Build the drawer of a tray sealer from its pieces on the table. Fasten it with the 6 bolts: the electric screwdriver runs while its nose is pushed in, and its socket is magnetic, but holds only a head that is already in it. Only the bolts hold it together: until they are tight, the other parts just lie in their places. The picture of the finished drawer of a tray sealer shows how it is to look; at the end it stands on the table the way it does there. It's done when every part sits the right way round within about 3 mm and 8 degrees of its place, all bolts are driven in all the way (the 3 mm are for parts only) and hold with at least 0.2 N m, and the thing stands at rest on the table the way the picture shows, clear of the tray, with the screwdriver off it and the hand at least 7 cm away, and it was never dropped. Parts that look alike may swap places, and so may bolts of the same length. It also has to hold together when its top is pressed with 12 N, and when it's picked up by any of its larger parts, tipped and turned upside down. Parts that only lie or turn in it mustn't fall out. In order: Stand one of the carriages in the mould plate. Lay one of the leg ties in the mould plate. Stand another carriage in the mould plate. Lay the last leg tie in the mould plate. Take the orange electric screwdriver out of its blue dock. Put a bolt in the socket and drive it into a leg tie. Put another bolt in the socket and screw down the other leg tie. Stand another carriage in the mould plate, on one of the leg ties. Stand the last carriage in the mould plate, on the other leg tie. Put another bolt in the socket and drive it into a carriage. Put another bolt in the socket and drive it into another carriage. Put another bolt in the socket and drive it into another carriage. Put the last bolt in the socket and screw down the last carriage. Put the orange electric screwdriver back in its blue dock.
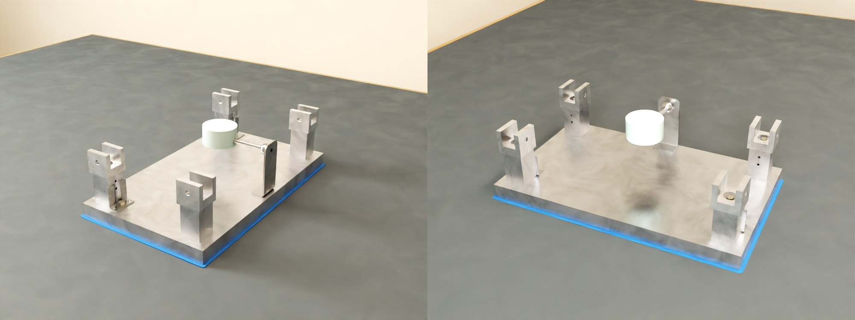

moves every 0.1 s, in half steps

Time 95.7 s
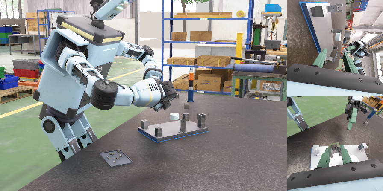C513 R518611643487561578581461544031e461573558 L527615685518533407491407465050e502558799

R499514459458506499500 L520518558526486533495
R498512453452506498500 L520518567530480536500
R496512442442508496500 L525520583533472541500e479442524
R498512437435510496500 L521522596535466544500
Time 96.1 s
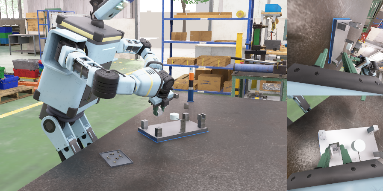C513 R518613631493587549583478552031e463562555 L532619702521558421525419447045e498547805

R500510436435512496500 L520520602535462544500e454482536
R496524438437512495500e528466505 L515526605535456544500
R497528439440510493500 L514518603533454541500
R499530454457508493500 L512512600531452538500
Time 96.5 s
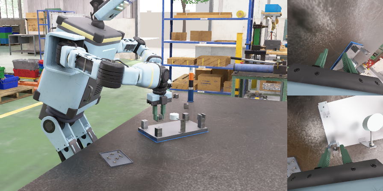C513 R518619618500600506587497550031e468553556 L535624725519582446566449446045e488544812

R496540477478504499500 L504516599531448538500
R498530492493500500500 L499514598531446533500
R500514500 L497512599530444531500
L494512601529442530500
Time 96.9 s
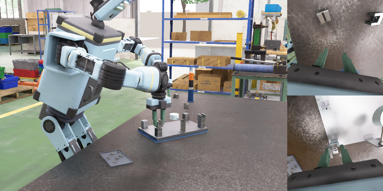C513 R517624616501600500587499549031e469555557 L534627747513595473594479473045e481543815

L489512601529442527500
L488518595529444522500
L488530588528446521500
L491538568522458515500
